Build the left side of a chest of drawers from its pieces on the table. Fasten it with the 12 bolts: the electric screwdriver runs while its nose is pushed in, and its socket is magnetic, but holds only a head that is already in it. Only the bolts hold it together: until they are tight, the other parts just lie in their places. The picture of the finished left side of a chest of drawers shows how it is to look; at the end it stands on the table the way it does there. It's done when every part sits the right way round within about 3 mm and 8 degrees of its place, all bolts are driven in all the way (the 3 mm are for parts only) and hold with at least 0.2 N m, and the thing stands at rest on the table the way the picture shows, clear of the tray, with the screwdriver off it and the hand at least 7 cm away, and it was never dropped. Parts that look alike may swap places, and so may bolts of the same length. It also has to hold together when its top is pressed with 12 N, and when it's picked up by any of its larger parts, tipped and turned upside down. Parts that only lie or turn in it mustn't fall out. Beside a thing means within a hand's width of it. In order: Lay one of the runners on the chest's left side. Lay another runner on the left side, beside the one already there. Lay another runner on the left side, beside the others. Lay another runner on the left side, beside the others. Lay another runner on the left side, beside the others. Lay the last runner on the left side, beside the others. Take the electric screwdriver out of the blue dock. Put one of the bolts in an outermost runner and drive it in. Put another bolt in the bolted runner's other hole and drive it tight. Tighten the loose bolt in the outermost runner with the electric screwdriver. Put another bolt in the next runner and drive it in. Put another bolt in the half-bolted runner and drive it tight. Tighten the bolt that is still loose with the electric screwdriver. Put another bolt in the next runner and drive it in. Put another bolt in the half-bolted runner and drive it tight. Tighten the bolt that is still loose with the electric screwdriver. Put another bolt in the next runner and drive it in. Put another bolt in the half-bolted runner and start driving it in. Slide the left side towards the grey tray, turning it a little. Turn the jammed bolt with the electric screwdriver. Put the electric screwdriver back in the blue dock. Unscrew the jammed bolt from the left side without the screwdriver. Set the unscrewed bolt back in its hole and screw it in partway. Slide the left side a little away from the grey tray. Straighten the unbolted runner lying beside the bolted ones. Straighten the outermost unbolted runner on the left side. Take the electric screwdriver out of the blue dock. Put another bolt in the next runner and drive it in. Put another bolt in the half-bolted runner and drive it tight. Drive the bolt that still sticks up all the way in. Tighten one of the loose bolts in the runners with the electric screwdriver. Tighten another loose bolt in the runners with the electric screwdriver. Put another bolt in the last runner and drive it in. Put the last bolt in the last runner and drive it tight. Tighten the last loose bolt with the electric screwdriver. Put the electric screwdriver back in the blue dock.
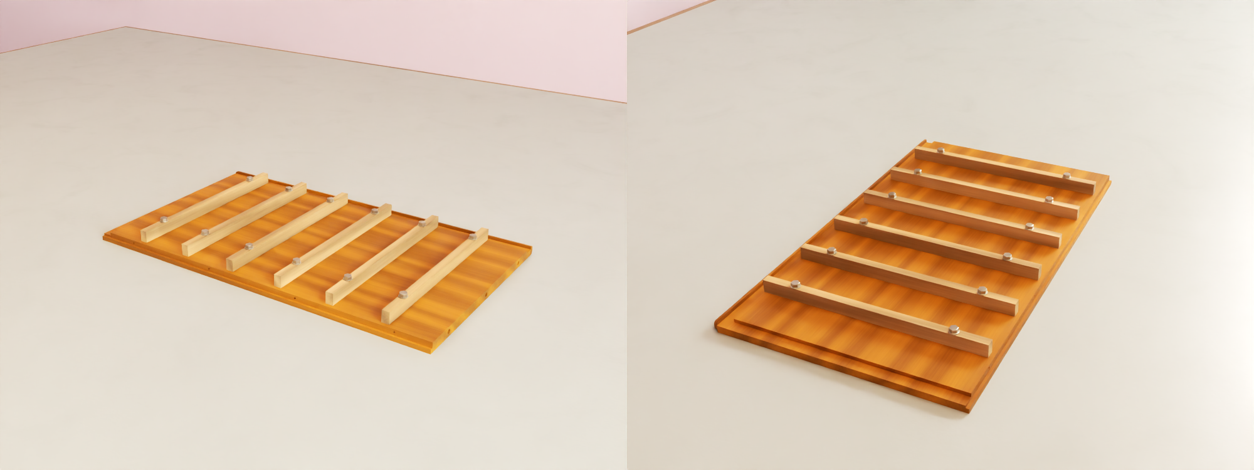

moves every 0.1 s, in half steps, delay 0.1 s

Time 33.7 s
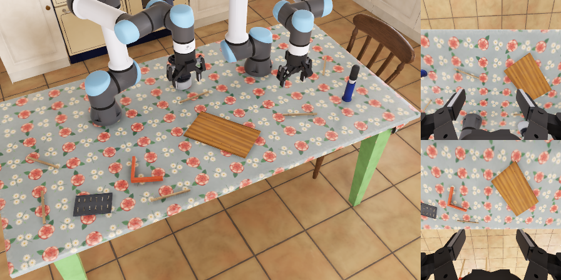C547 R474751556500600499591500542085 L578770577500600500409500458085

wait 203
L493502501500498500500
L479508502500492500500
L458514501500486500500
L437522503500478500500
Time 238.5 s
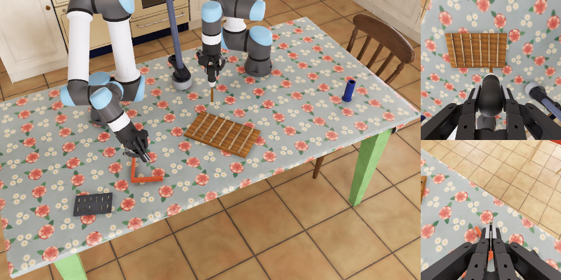C547 R437799506550582474455499411002 L497773601500600500411500546036

R589502537493454471500
R589500537494452469500 L502498496
R587500536497452468500 L509500484500498500500
R587500536500452470500 L519500471500496500500
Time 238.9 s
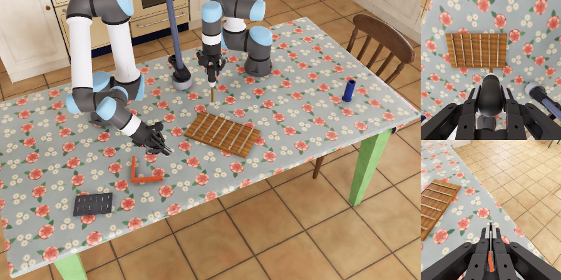C547 R456799514572569491489499401002 L498773601500600500411500546036

R587500536502454470500 L531500455500494500500
R588504539505454469500 L540500439500490500500
R586512538508456471500 L545504432500486500500
R586520538510456472500 L546504431498486499500
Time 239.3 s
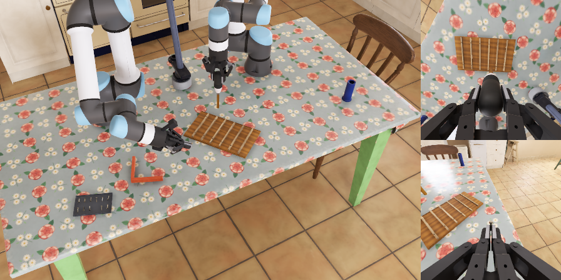C547 R475800523583552520523499403002 L505773589500600500408500540036

R585532540511456474500 L546502431498484499500
R582542538513458475500 L546502431498484499500
R579550535514460478500 L546504431498484499500
R577558534515462480500 L547504429498486499500
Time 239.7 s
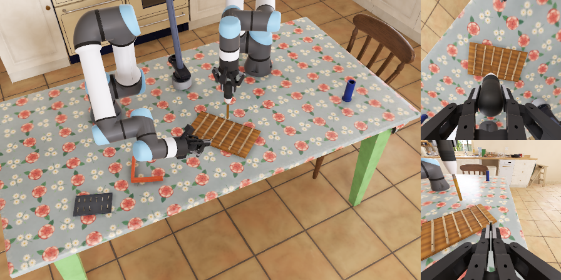C547 R494807532580534550553499415002 L515774574500600499404500529036

R574564535516462483500 L546502431500486500500
R576566536516466483500 L543504436500488500500
R575564542515470485500 L535506445498492499500
R571558547513474490500 L524510460498496499500
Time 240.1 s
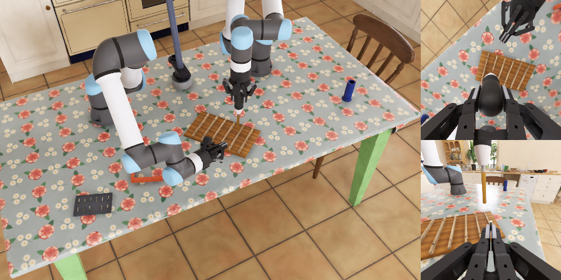C547 R511820540567518572573499432002 L525776559500600500402500519036

R563546550509484495500 L513516480
R553534549503494497500 L505520493
R535520539 L500520500
R521512527 L499518502
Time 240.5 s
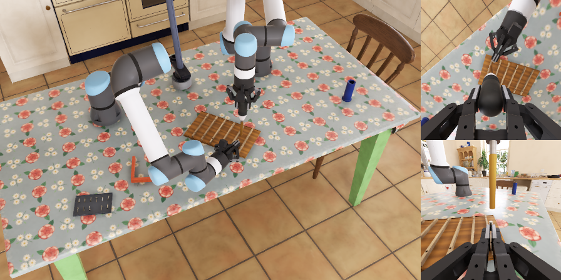C547 R524829550559512580580499440002 L527779555501600499402501518036

hold
R501502503500500500500 L498500499
L498498499500498500500
L500498500
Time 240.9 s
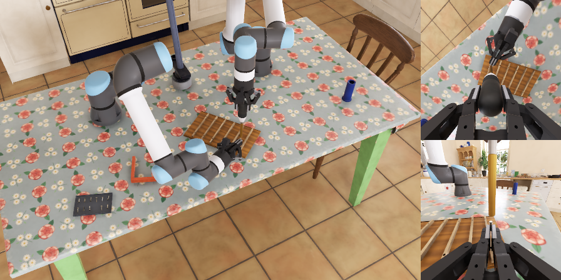C547 R525830553560512579580499440002 L527782555501600499402501518036

hold
hold
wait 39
L499502502
L498506504
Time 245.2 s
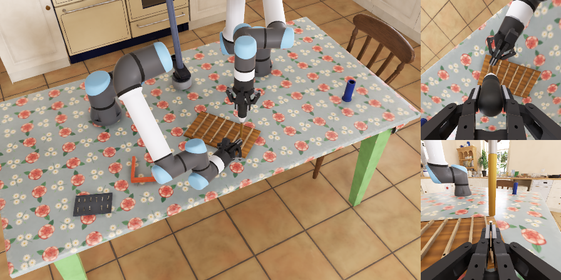C547 R525830553560512579580499440002 L527782555501600499402501517036

L499506502
L500504500
L500504500
L500506500
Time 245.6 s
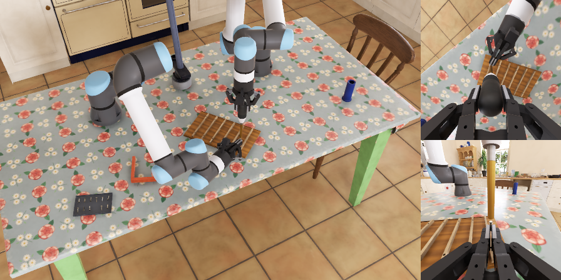C547 R525830553560512579580499440002 L527783556501600499402501517036

L498504499
L498504499
L500502500
L502502501
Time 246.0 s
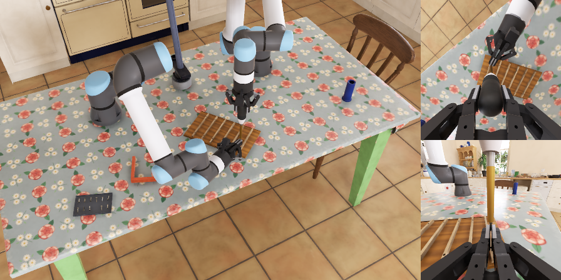C547 R525830553560512579580499440002 L527785556501600499402501517036

L500500500
L500500500
R500498500 L500500500
hold
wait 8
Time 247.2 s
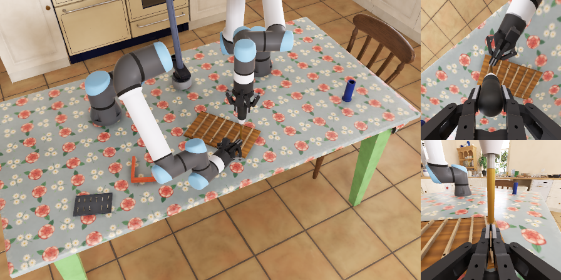C547 R525830553560512579580499440002 L527785556501600499402501517036

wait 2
L500500500500494500500
L497502501500482500500
L497500501500472500500
L498500499500468500500
L501500498499468502500
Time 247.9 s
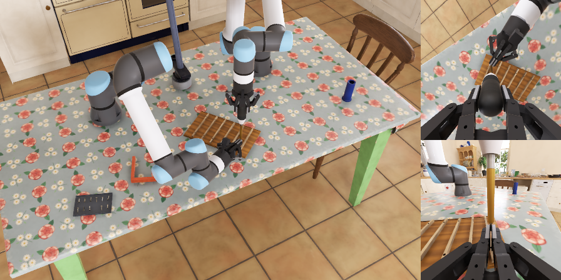C547 R525830553559512579580499440002 L527785556501600499400501505036

L501500498499468502500
L501500498499468502500
L501500498500470500500
L502498501500468500500
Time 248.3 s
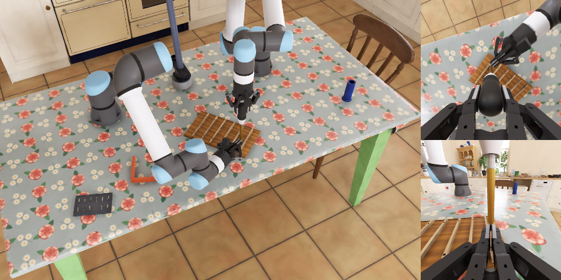C547 R525830553560512579580499440002 L527785556501600499402501481036

R500500500 L501500503500468500500
L499500502498486499500
L498500499500526500500
L498498499500554500500
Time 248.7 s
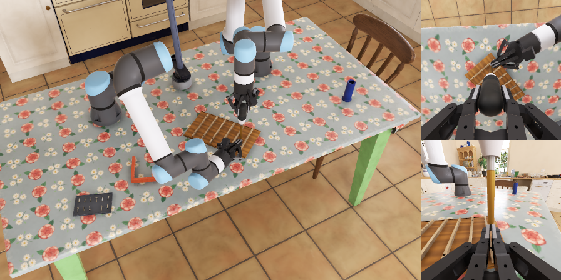C547 R525830553560512579580499440002 L527785556501600499407500462036

L500498500500564500500
L500500500500564500500
L500500500500564500500
L500502500500564500500
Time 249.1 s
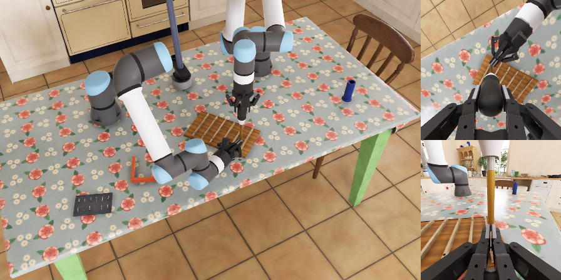C547 R525830552560512579580499440002 L527785556501600499400501506036

L500500500500564500500
L500500500500562500500
L500500500500562500500
L500500500500546500500
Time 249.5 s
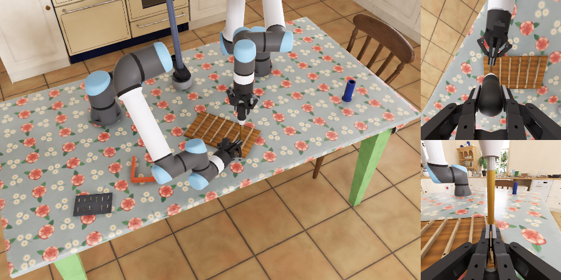C547 R525830552560512579580499440002 L527786556501600499415501553036

L500500500500510500500
L500502500500482500500
L500500500500474500500
L500500500499472502500
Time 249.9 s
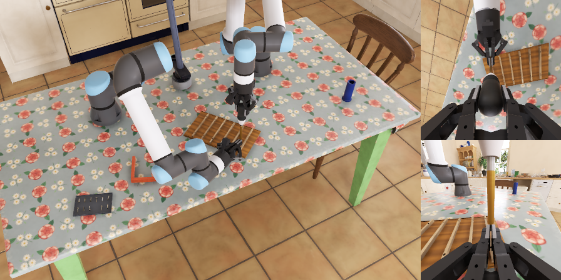C547 R525830552560512579580499440002 L527786555501600499422501563036

L500500500499472502500
L500500500500478500500
L498500499500488500500
L500500500
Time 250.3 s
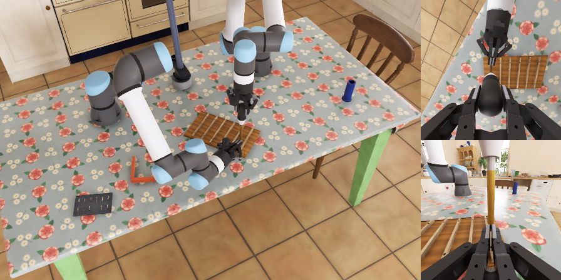C547 R525830552560512579580499440002 L527786556501600499412501547036

hold
hold
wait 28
R500500500500500500507
hold
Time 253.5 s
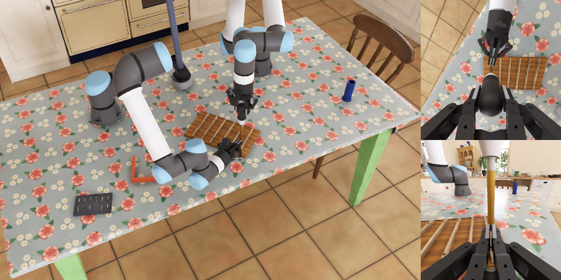C547 R525830552560512579580499440002 L527786556501600499411501545036

hold
hold
hold
hold
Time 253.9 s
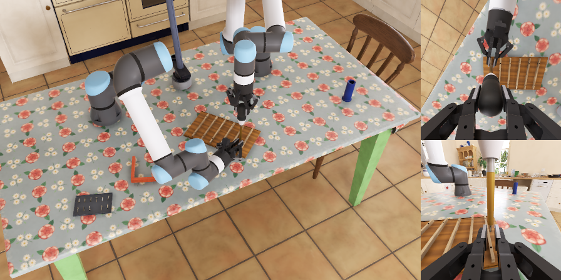C547 R525830552560512579580499440013 L527786556500600499411501545036

R497500497
R489498486
R483498484499506502500
R482502496493516506500
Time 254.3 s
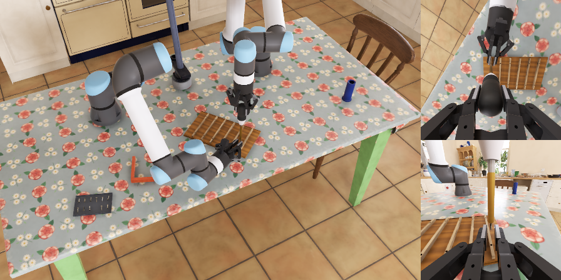C547 R524830551560512579580499440013 L527786556500600499411501545036

R484504511490524509500
R486502518489526510500
R489500519489526510500
R494500519492526509500
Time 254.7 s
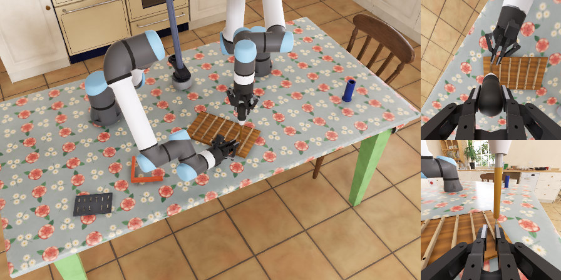C547 R521831553571521567569500428013 L527786555500600499411501545036

R496502518492524509500
R496502520492524509500
R496500520493526510487
R496502524493532512500
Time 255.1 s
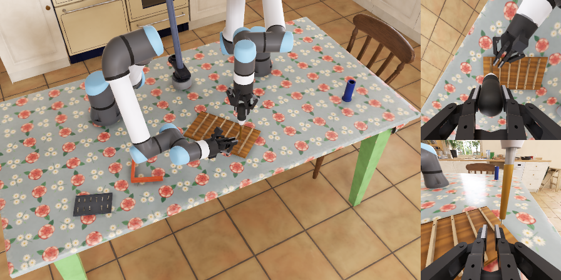C547 R520831557579532552555500417013 L527786556500600499411501545036

R495504526492536514500
R494504528493538516500 L500500500
R494506534492546523500 L500510500
R492508538494554528500 L503520499
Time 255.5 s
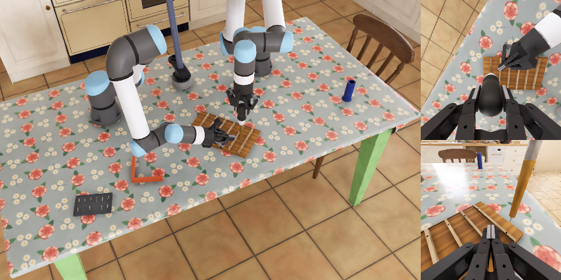C547 R518832562585545527530500405000 L527786556500600499411501545036

R490512542497554527500 L503530499
R489518541498548525500 L503532499
R492524527498534519500 L502528501
R495528515500520511500 L502518501
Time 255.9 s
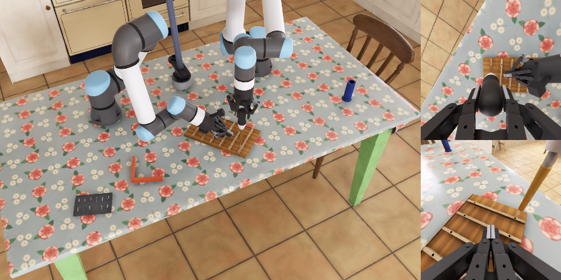C547 R516835571579561496494500400000 L528793555500600499411501545036

R498526505 L500508500
R499518502499502502500 L500502500
R500510500
hold
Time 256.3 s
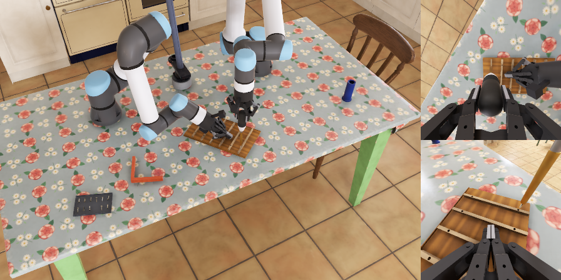C547 R516840572576564491488500401000 L528795555500600499411501545036

hold
hold
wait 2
R500502500
R500506500
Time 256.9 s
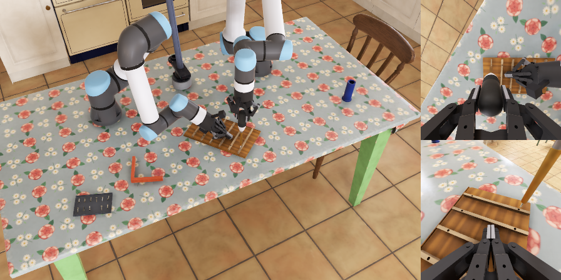C547 R516840572576564491488500401000 L528795555500600499411501545036

R500510500
R500510500
R500512500
hold
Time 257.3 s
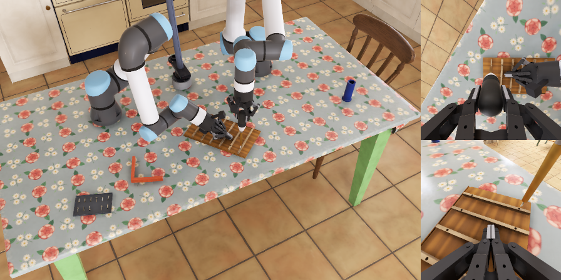C547 R516841572577563491488500401000 L528795555500600499411501545036

hold
hold
hold
hold
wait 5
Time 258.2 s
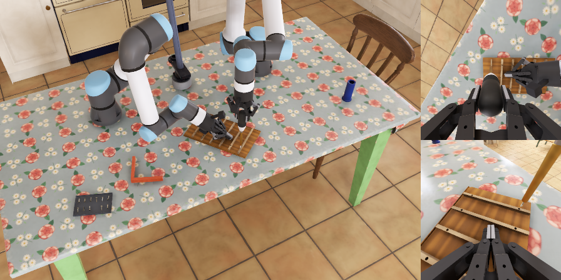C547 R516841572577563491488500401000 L528795555500600499411501545036

hold
hold
hold
hold
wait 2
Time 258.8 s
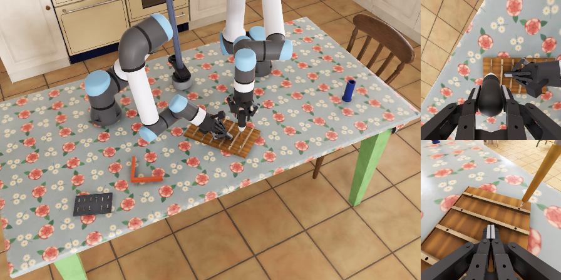C547 R516841572577563491488500401000 L528795555500600499411501545036

hold
hold
hold
hold
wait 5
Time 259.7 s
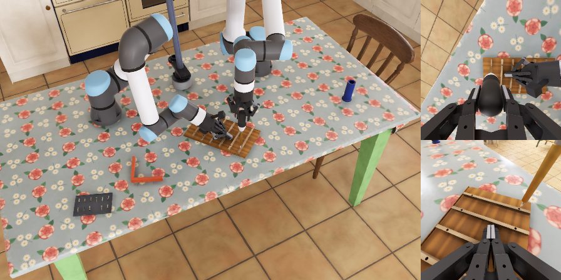C547 R516841572577563491488500401000 L528795555500600499411501545036

hold
hold
hold
hold
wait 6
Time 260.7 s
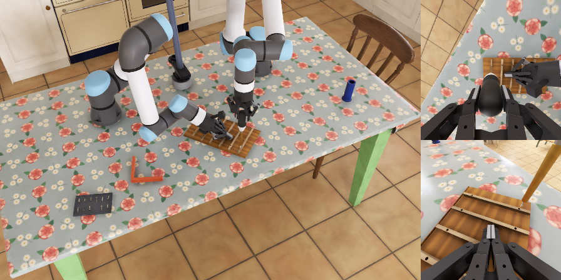C547 R516841572577563491488500401000 L528795555500600499411501545036

hold
hold
hold
hold
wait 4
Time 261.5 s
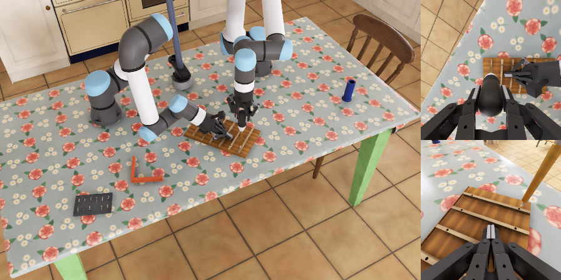C547 R516841572577563491488500401000 L528795555500600499411501545036

hold
hold
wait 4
L499502502
L499504502
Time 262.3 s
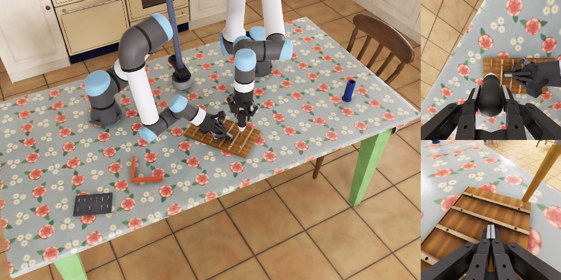C547 R516841572577563491488500401000 L528795555500600499411501545036

L499504502
L500504500
L500504500
L500504500
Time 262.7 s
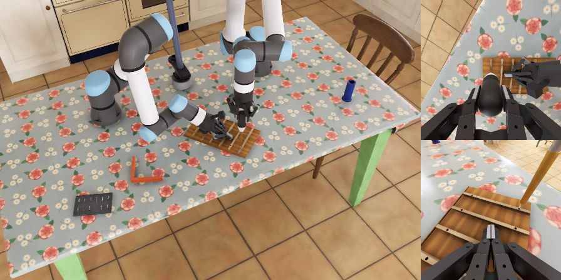C547 R516841572577563491488500401000 L528796556500600499411501545036

L500502500
L500502500
L500504500
L500504500
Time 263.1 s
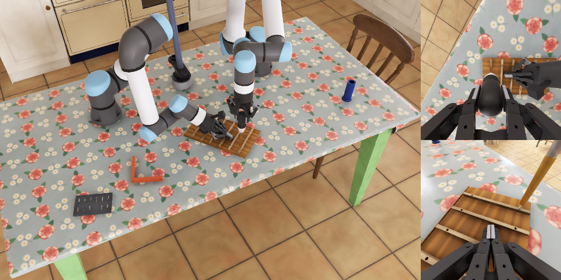C547 R516841572577563491488500401000 L528797556500600499411501545036

L500504500
L499506502
L499506502
L500504500
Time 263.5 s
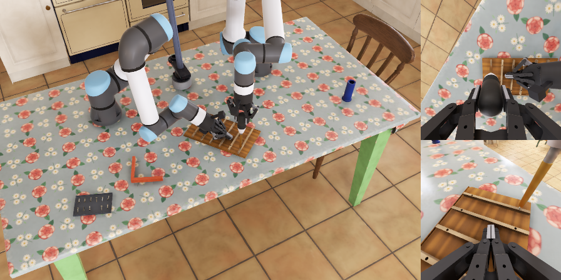C547 R516841572577563491488500401000 L528799556500600499411501545036

L500502500
L500502500
hold
hold
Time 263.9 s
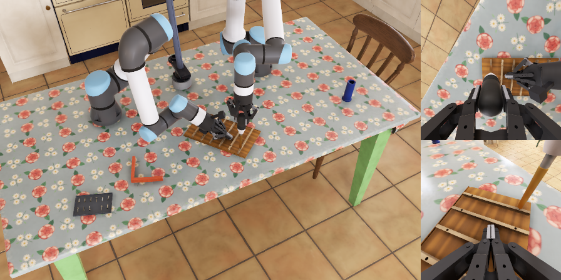C547 R516841572577563491488500401000 L527800556500600499411501545036

L501500498
hold
L503500499
L502500501
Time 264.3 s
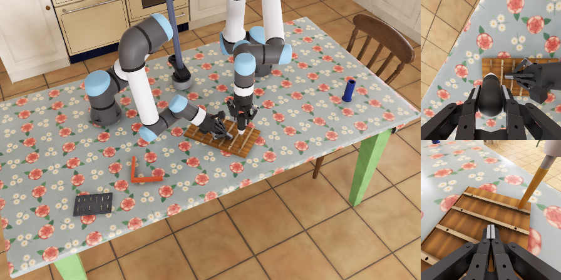C547 R516841572577563491488500401000 L527800556500600499411501545036

L501500503
hold
L499502502
L497500501
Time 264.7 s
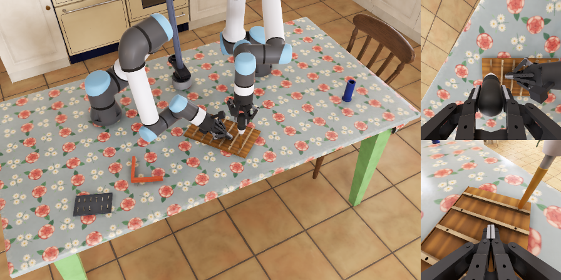C547 R516841572577563491488500401000 L528800556500600498411501545036

L497500501
L498502499
L499500497
hold
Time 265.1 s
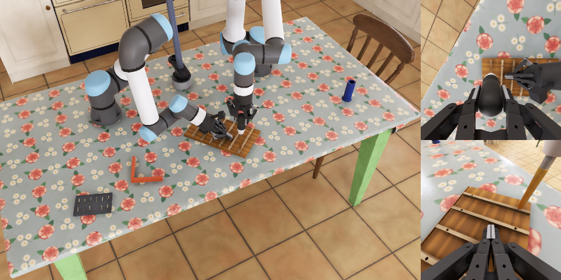C547 R516841572577563491488500401000 L527800556501600498411501545036

L501500498
L503500499
hold
L499500502
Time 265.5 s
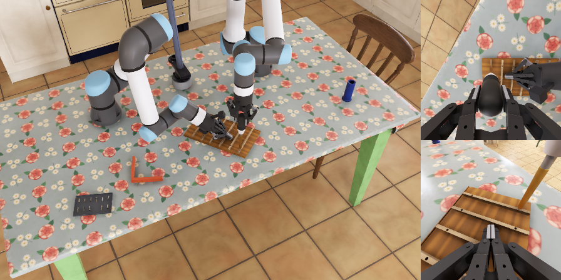C547 R516841572577563491488500401000 L527800556500600499411501545036

hold
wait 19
L500502500
L500504500
L500508500
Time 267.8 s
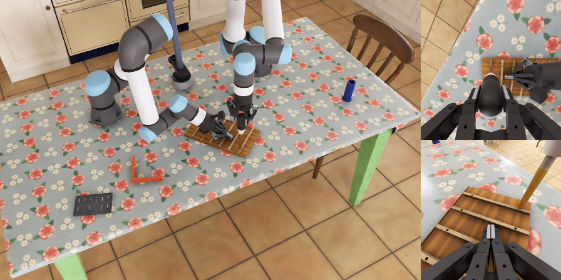C547 R516841572577563491488500401000 L527800556501600499411501545036

hold
L500508500
L500508500
L500508500
